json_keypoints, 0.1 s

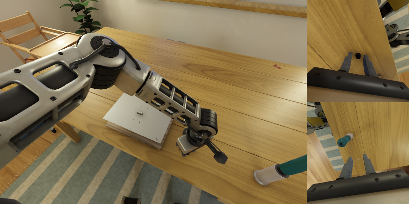R 277 -420 281, 0 0 -100, 94 -33 0, 30. L 311 -110 19, 0 0 -100, -51 86 0, 32. Base. Head 5 50. Camera 117 7 530, 64 6 -77, 10 -100 0
{"right": {"points": [277.1, -419.6, 400.8, 253.8, -411.6, 280.7, 301.0, -428.0, 280.8]}, "left": {"points": [311.1, -109.6, 139.1, 297.6, -87.3, 19.1, 324.0, -131.9, 19.1]}, "base": [0.0, 0.0, 0.000], "head": [0.096, 0.872]}

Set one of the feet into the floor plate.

{"right": {"points": [277.2, -419.3, 400.7, 254.0, -411.4, 280.6, 301.3, -427.8, 280.8]}, "left": {"points": [311.0, -109.5, 132.1, 297.6, -87.3, 12.1, 324.0, -131.9, 12.1]}}
